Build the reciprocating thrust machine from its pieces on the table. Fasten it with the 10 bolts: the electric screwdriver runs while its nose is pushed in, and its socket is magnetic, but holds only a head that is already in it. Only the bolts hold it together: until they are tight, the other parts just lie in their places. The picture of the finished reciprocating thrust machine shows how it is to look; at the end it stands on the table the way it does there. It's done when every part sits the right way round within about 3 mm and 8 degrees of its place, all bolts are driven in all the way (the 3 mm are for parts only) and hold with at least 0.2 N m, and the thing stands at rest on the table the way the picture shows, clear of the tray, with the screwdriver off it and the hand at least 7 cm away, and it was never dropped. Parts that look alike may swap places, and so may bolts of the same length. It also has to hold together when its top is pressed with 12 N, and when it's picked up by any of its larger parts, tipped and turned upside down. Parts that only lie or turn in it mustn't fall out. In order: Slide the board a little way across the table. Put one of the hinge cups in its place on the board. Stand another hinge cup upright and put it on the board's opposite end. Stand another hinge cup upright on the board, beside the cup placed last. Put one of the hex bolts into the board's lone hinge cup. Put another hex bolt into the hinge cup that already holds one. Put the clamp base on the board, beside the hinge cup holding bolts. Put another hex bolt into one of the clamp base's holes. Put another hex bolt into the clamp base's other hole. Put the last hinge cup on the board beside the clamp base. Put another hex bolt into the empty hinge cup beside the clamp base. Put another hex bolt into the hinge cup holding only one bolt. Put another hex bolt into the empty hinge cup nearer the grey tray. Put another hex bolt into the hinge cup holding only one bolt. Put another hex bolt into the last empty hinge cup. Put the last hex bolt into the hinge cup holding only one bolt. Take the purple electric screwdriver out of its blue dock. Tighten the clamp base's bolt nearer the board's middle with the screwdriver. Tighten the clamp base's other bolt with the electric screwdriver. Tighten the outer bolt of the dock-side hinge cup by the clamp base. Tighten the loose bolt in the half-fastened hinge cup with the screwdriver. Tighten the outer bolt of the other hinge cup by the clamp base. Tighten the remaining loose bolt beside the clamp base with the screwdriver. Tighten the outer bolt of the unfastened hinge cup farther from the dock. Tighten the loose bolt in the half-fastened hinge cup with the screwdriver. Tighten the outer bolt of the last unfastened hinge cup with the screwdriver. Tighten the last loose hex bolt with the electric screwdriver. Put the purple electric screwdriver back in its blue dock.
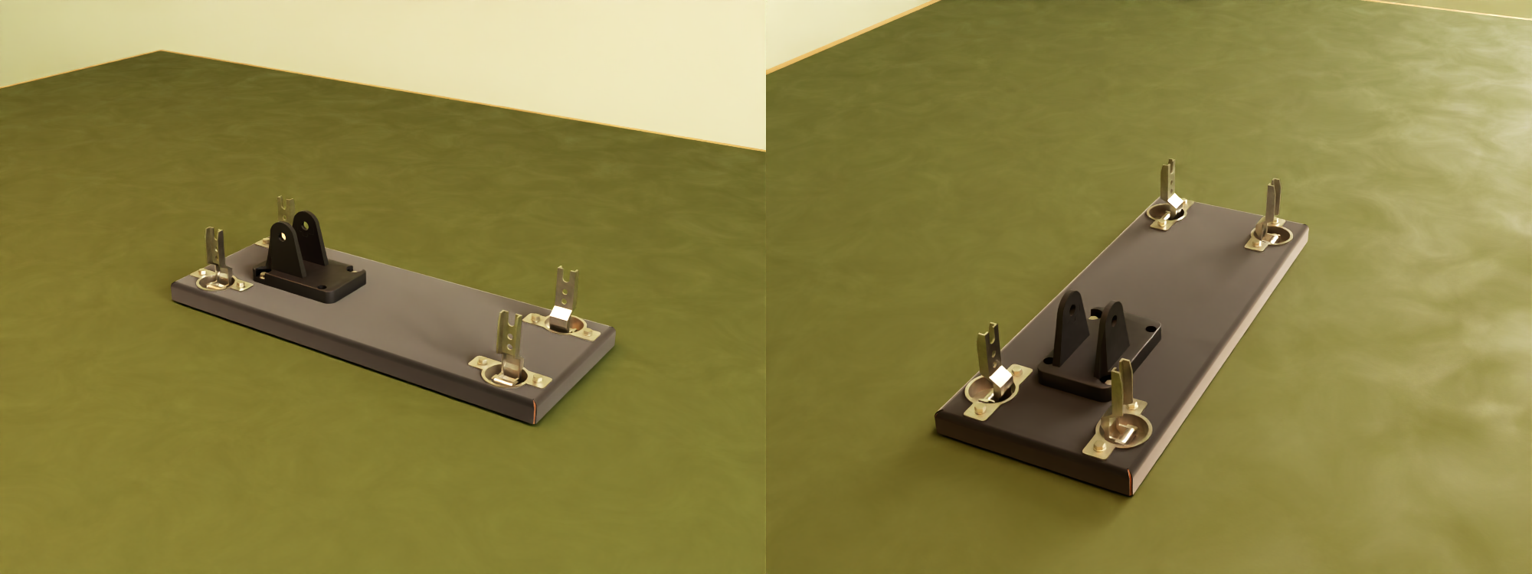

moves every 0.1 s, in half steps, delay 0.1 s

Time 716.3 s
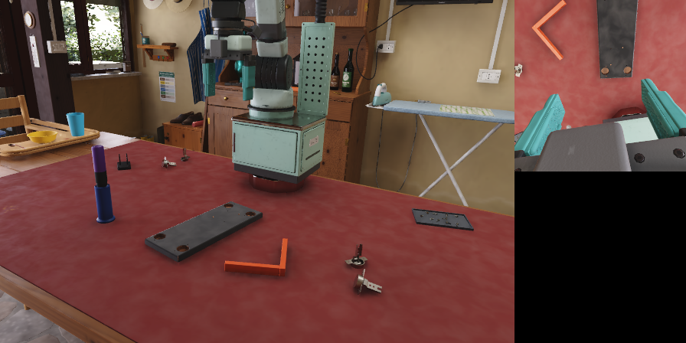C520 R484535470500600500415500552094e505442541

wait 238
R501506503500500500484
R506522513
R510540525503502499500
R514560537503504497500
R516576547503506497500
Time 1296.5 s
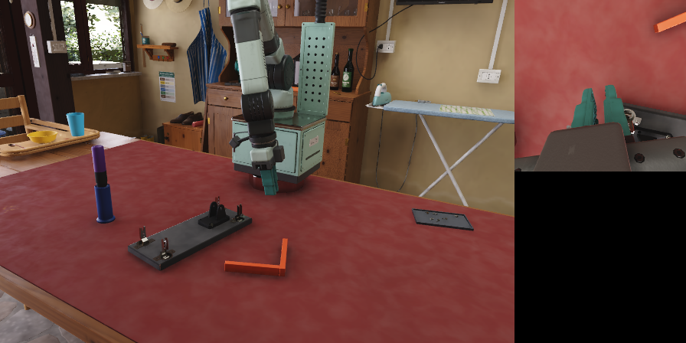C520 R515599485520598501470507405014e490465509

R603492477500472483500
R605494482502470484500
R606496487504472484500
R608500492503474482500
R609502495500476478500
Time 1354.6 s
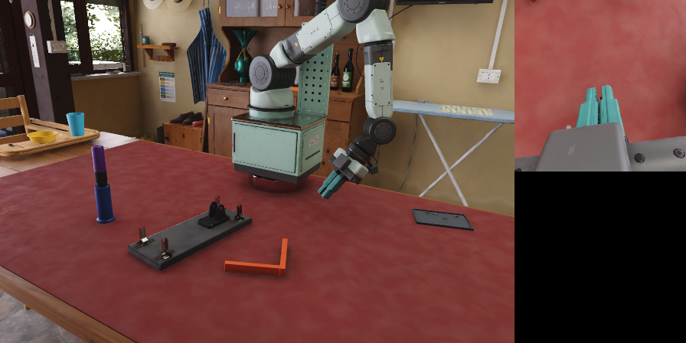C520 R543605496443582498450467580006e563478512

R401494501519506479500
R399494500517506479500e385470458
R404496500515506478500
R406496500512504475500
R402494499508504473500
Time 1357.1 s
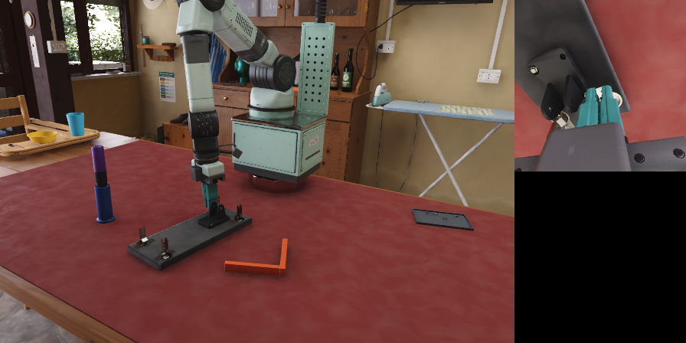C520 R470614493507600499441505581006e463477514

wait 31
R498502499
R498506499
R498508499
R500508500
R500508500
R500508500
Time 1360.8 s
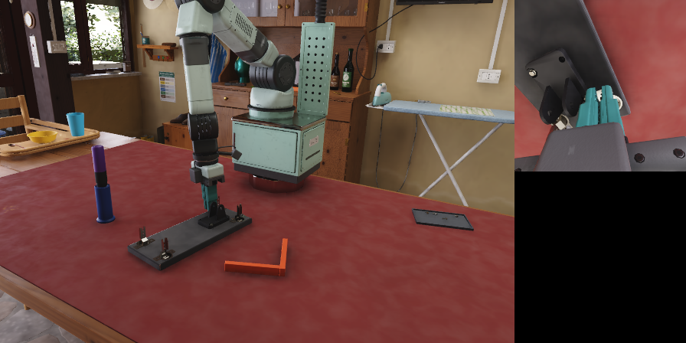C520 R470616493507600499441505581006e463478513

R500506500
R500506500
hold
R500502500503502499500
R500500500504500495500
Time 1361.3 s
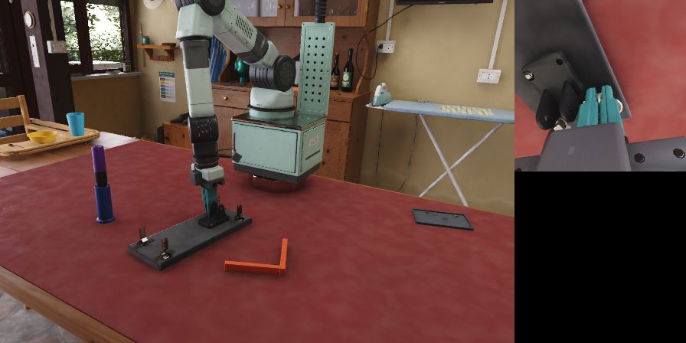C520 R470617493507600499441505581006e464479512

R502502501505500493500e458514527
R502502501505500491500
R500502500505500491500
R499502502505502493500
R499504502504506495500
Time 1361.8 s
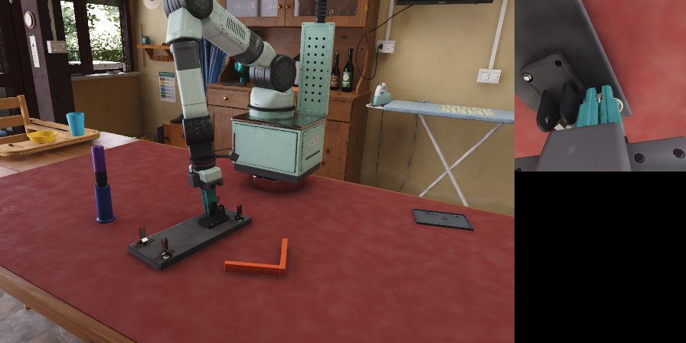C520 R470618493513599503442505581006e454483518

R497504501501510496500
R497504501501514498500
R497504501500518500500
R497506501500522500500
R497504501500518500500
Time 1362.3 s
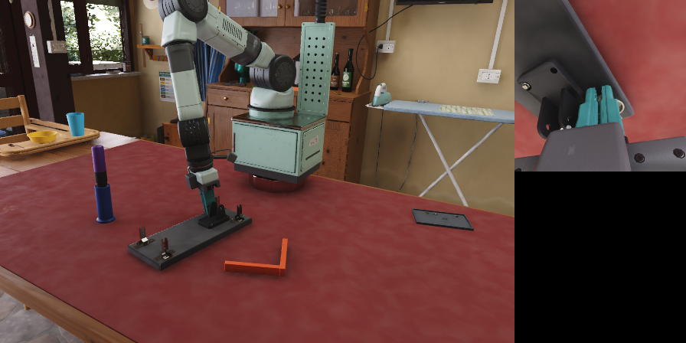C520 R470618493516599503451505587006e452485520

R499502502
hold
hold
hold
hold
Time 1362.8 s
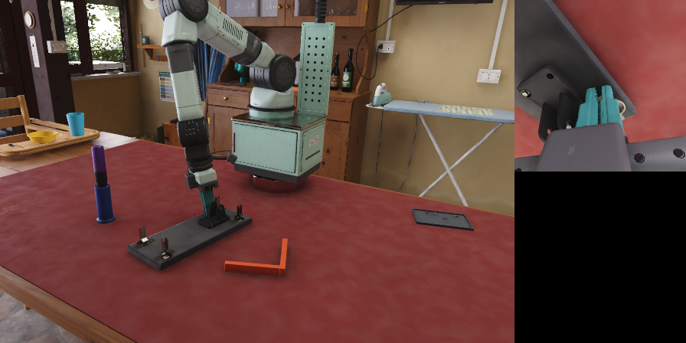C520 R470619493517599502458506591006e452484520

hold
hold
hold
hold
hold
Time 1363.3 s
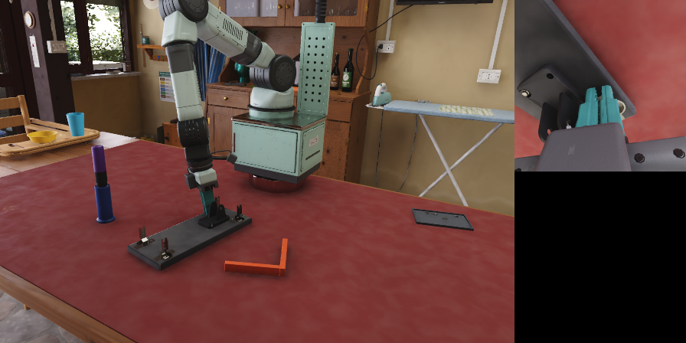C520 R470619493517599502458506591006e452484520

hold
hold
hold
hold
hold
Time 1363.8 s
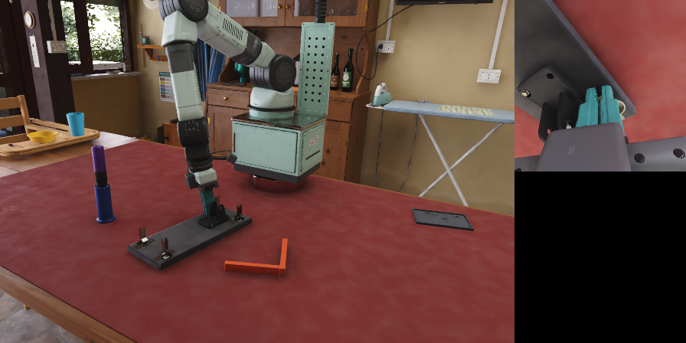C520 R470619493517599502458506591006e452484520

hold
hold
hold
hold
hold
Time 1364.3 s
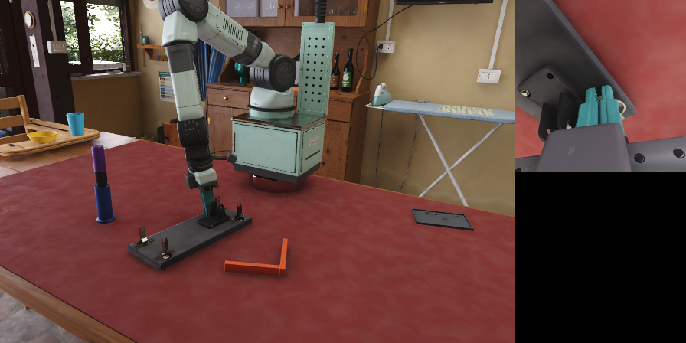C520 R470619493517599502458506591006e452484520

hold
hold
hold
hold
hold
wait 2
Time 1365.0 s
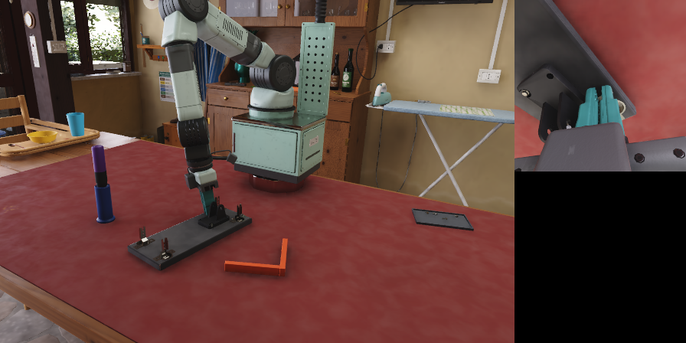C520 R470619493517599502458506591006e452484520

hold
hold
hold
hold
hold
R500502500502500501514
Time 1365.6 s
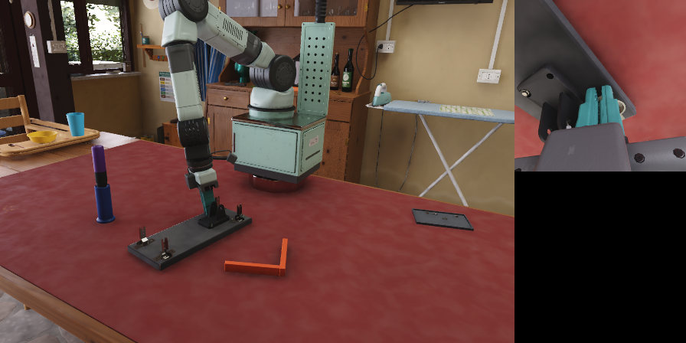C520 R470619493517599502458506591006e452484520

R500502500502500501504
hold
hold
hold
hold
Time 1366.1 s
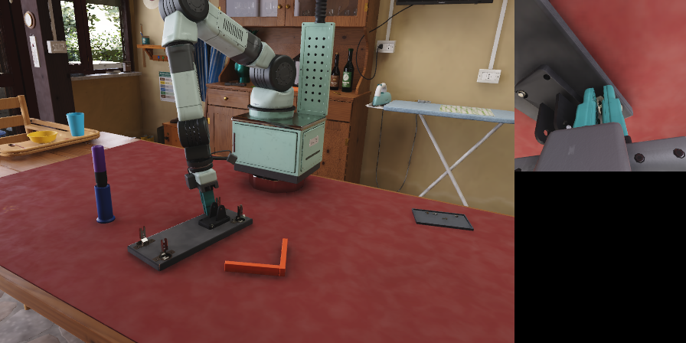C520 R470619493516599502458505591010e452484519

hold
hold
hold
hold
hold
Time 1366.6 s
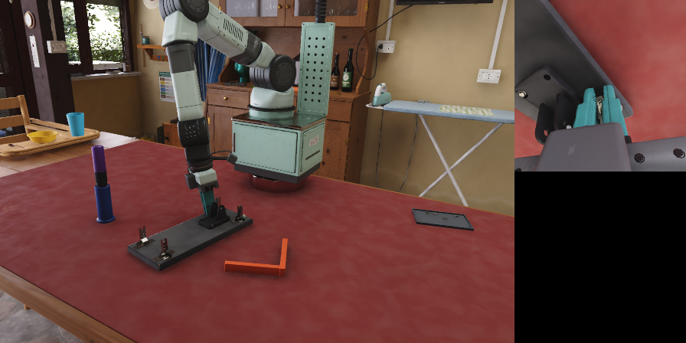C520 R470619493516599503458505591010e452484519

hold
hold
hold
hold
hold
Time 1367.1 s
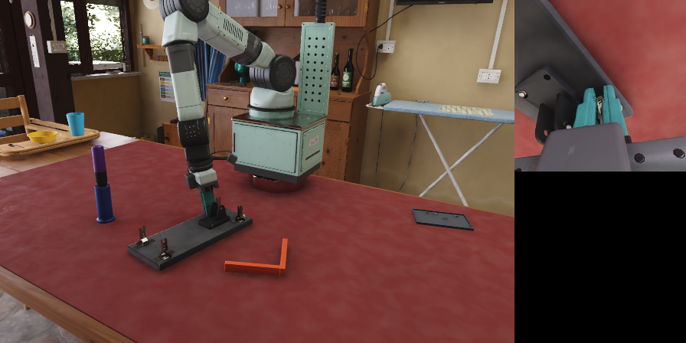C520 R470619493516599503458505591010e452484519

hold
hold
hold
hold
hold
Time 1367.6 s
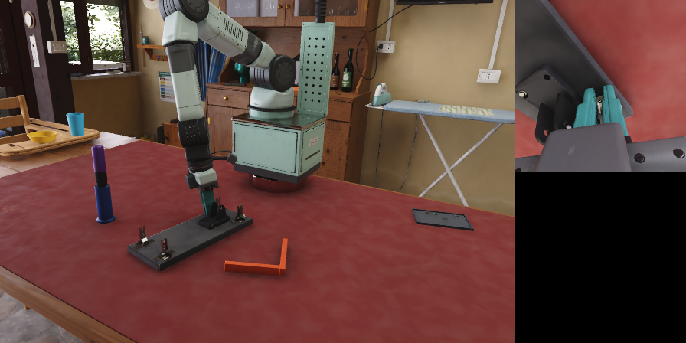C520 R470619493516599503458505591010e452484519

hold
hold
hold
hold
hold
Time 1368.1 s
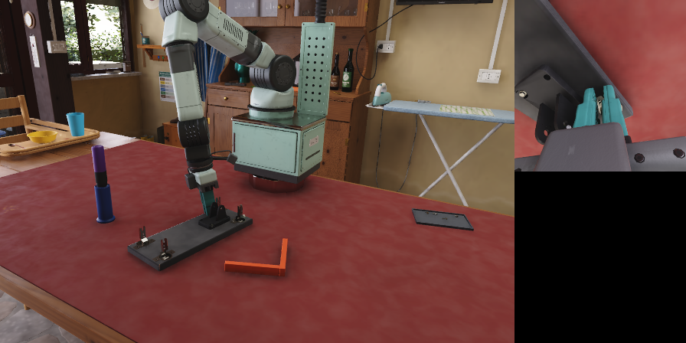C520 R470619493516599503458505591010e452484519

hold
hold
hold
hold
hold
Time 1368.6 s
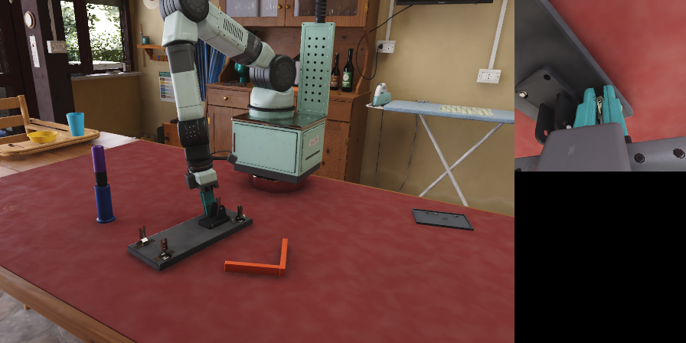C520 R470619493516599503458505591010e452484519

hold
hold
hold
hold
hold
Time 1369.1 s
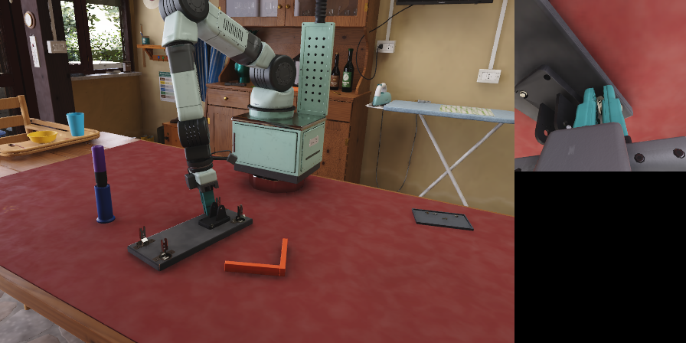C520 R470619493516599503458505591010e452484519

hold
hold
hold
hold
hold
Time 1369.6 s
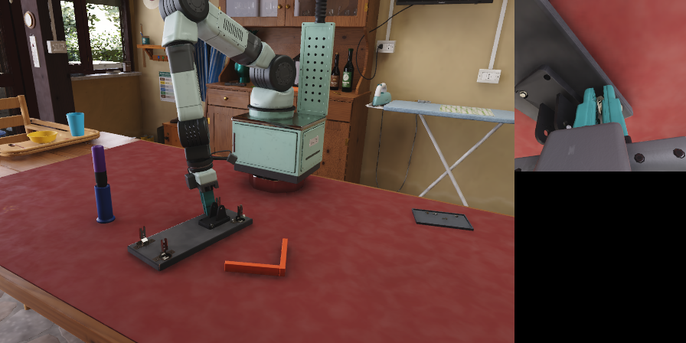C520 R470619493516599503458505591010e452484519

hold
hold
hold
hold
hold
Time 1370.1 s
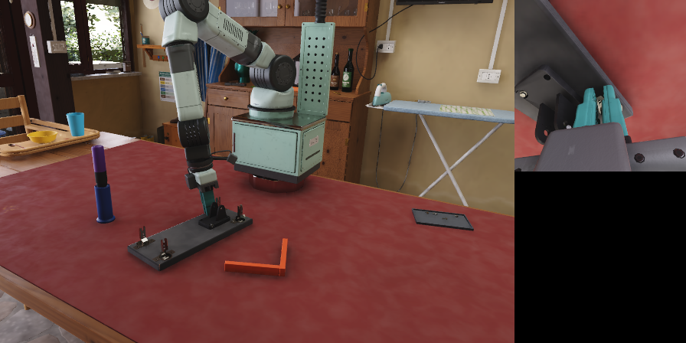C520 R470619493516599503458505591010e452484519

hold
hold
hold
hold
hold
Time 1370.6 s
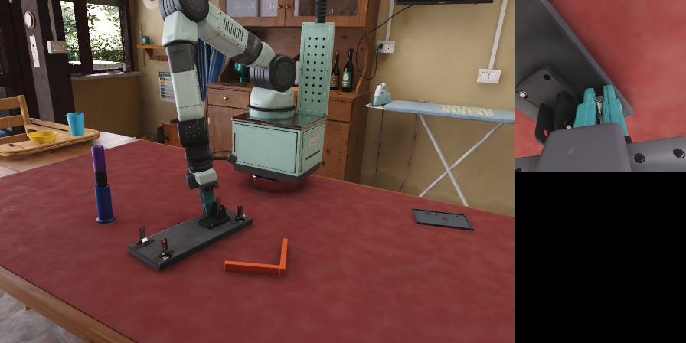C520 R470619493516599503458505591010e452484519

hold
hold
hold
hold
hold
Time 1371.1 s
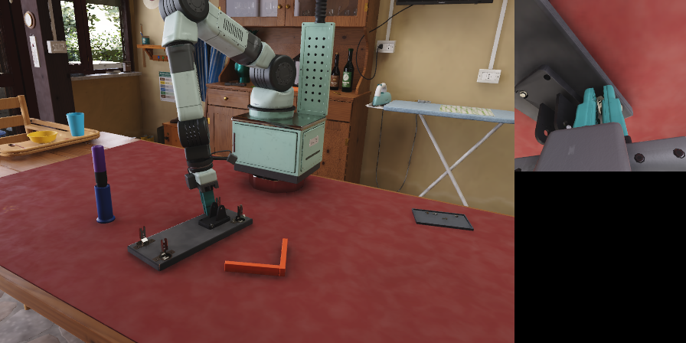C520 R470619493516599503458505591010e452484519

hold
hold
hold
hold
hold
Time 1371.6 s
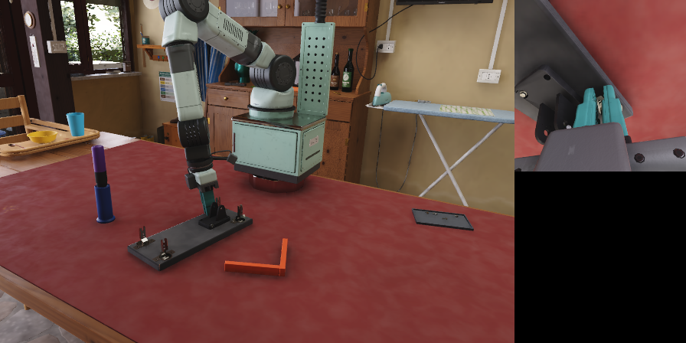C520 R470619493516599503458505591010e452484519

hold
hold
hold
hold
hold
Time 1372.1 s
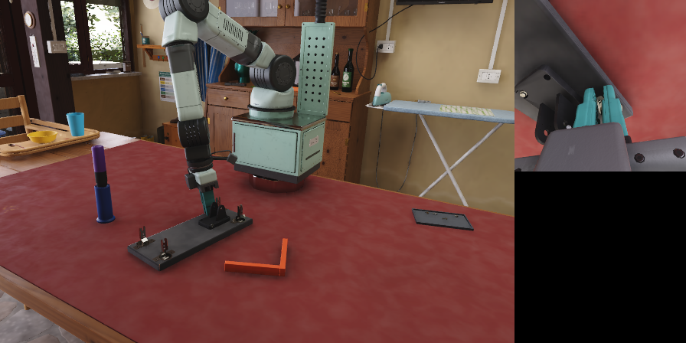C520 R470619493516599503458505591010e452484519

hold
hold
hold
hold
hold
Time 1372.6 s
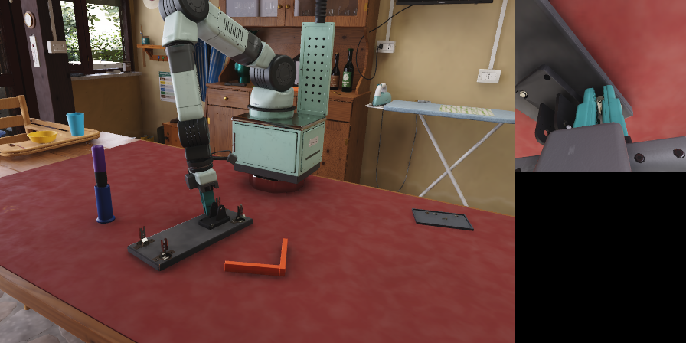C520 R470619493516599503458505591010e452484519

hold
hold
hold
hold
hold
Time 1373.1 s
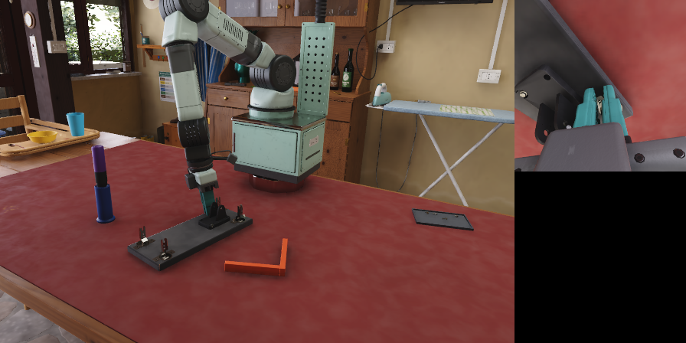C520 R470619493516599503458505591010e452484519

hold
hold
hold
hold
hold
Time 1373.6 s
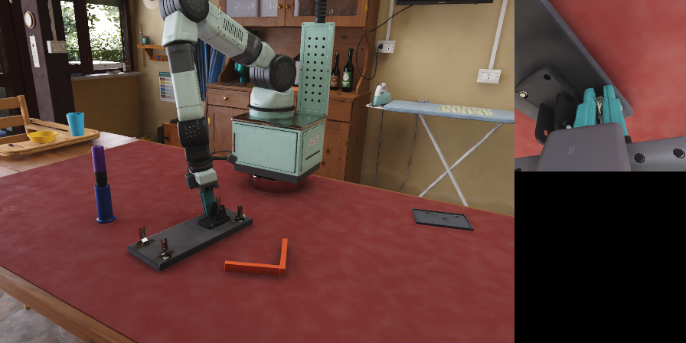C520 R470619493516599503458505591010e452484519

hold
hold
hold
hold
hold
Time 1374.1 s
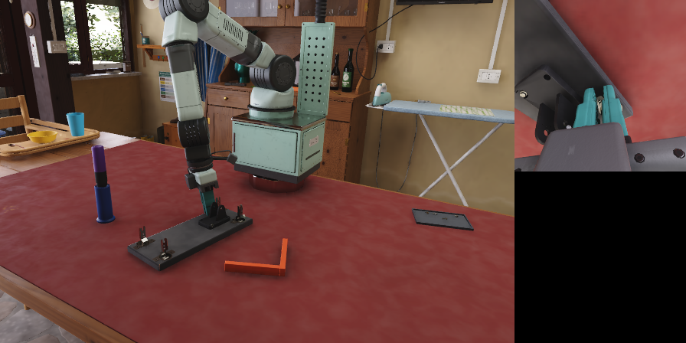C520 R470619493516599503458505591010e452484519

hold
hold
hold
hold
hold
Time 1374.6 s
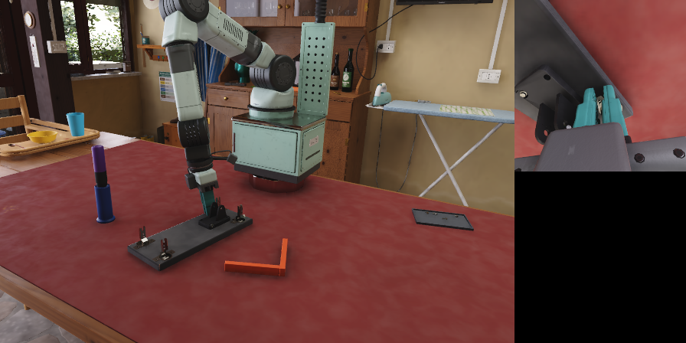C520 R470619493516599503458505591010e452484519

hold
hold
hold
hold
hold
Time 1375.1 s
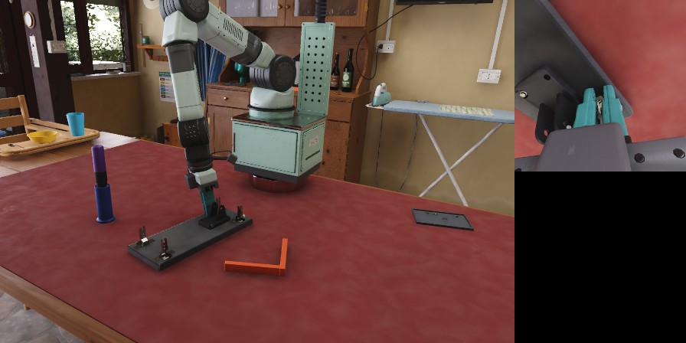C520 R470619493516599503458505591010e452484519

hold
hold
hold
hold
hold
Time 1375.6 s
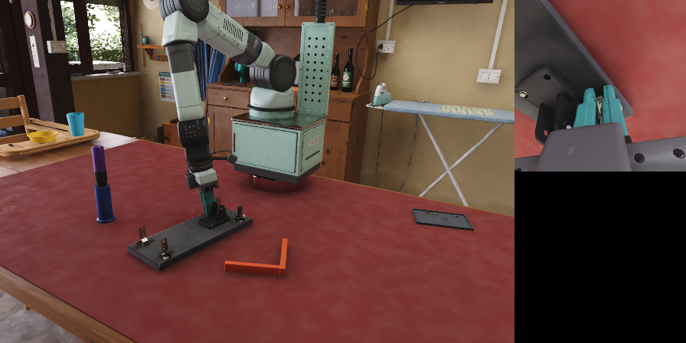C520 R470619493516599503458505591010e452484519

hold
hold
hold
hold
hold
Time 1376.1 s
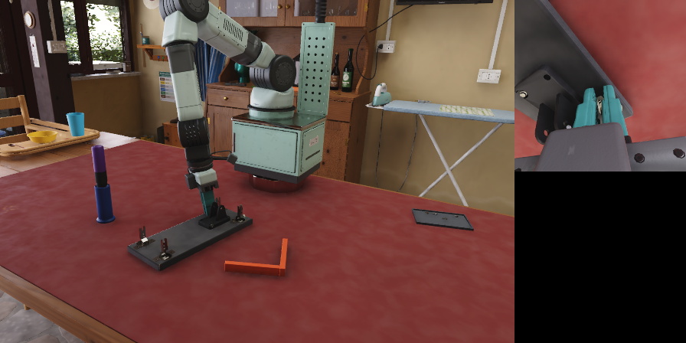C520 R470619493516599503458505591010e452484519

hold
hold
hold
hold
hold
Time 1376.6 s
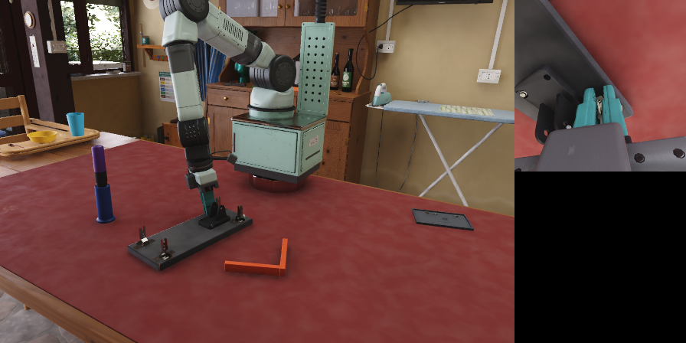C520 R470619493516599503458505591010e452484519

hold
hold
hold
hold
hold
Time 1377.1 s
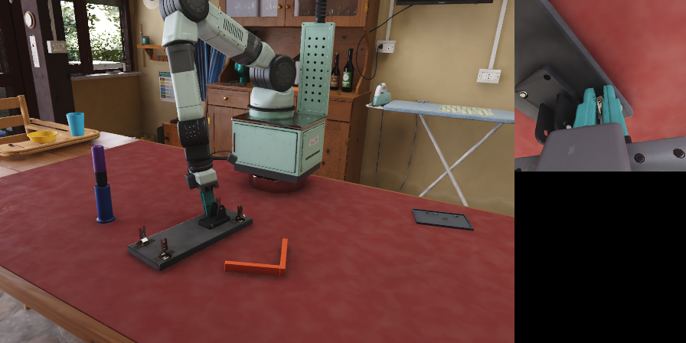C520 R470619493516599503458505591010e452484519

hold
hold
hold
hold
hold
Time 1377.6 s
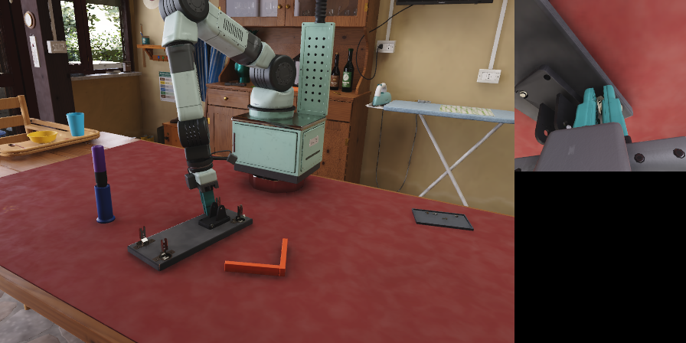C520 R470619493516599503458505591010e452484519

hold
hold
hold
hold
hold
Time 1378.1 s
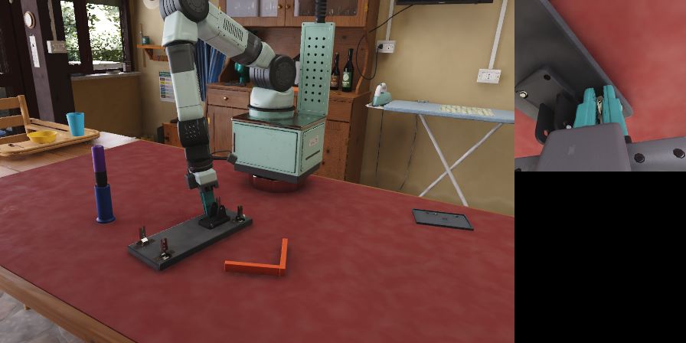C520 R470619493516599503458505591010e452484519

hold
hold
hold
hold
hold
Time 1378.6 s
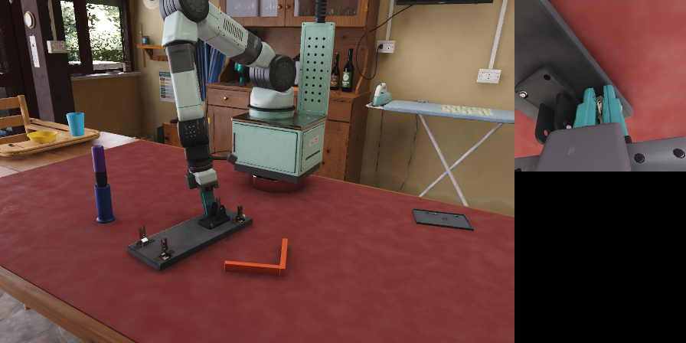C520 R470619493516599503458505591010e452484519

hold
hold
hold
hold
hold
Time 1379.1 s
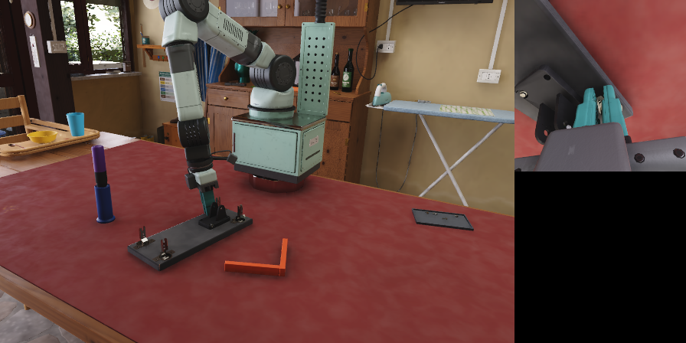C520 R470619493516599503458505591010e452484519

hold
hold
hold
hold
hold
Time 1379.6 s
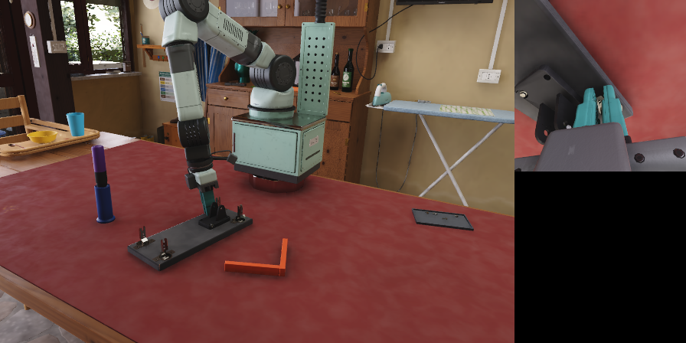C520 R470619493516599503458505591010e452484519

hold
hold
hold
hold
hold
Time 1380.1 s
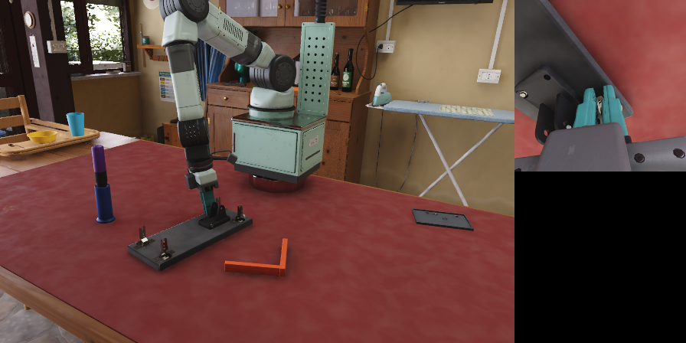C520 R470619493516599503458505591010e452484519

hold
hold
hold
hold
hold
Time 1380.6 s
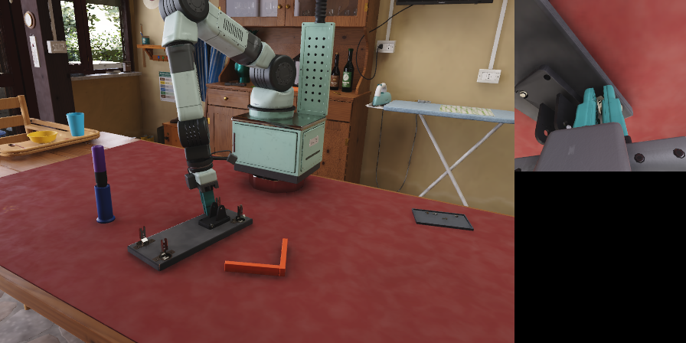C520 R470619493516599503458505591010e452484519

hold
hold
hold
hold
hold
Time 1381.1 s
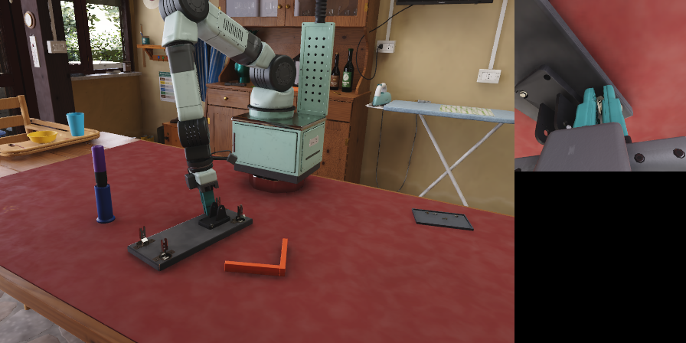C520 R470619493516599503458505591010e452484519

hold
hold
hold
hold
hold
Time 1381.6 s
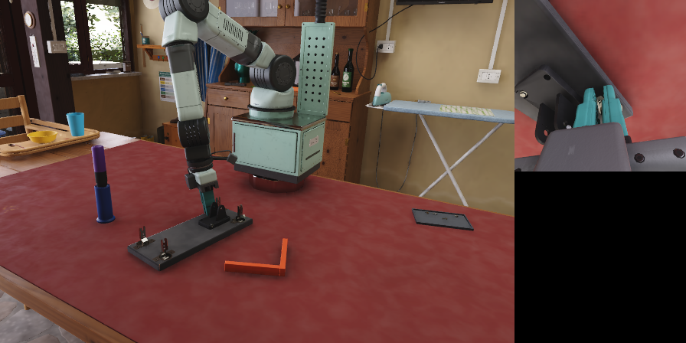C520 R470619493516599503458505591010e452484519

hold
hold
hold
hold
hold
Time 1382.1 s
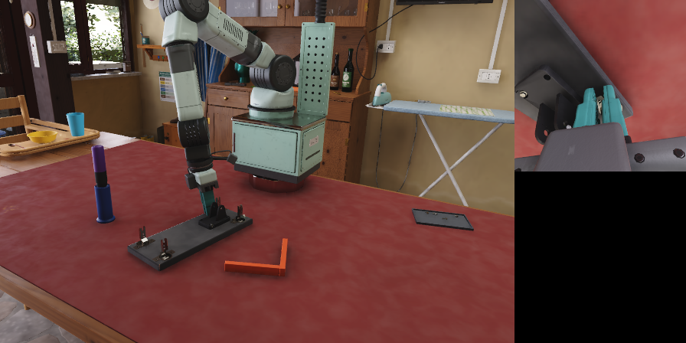C520 R470619493516599503458505591010e452484519

hold
hold
hold
hold
hold
